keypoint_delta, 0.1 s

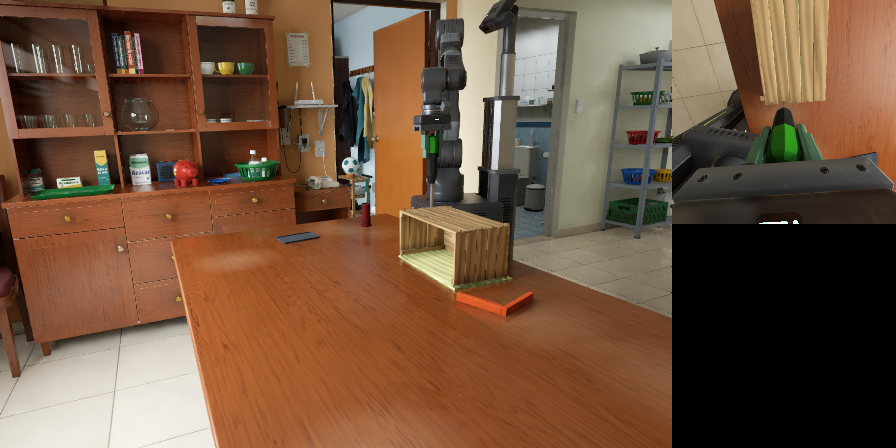R 303 119 1421, 1 100 0, -94 1 -34, 35. Base. Camera 1210, -1 23 97, 100 3 0

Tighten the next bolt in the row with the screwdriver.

R500497500466501488533500512 B500500500
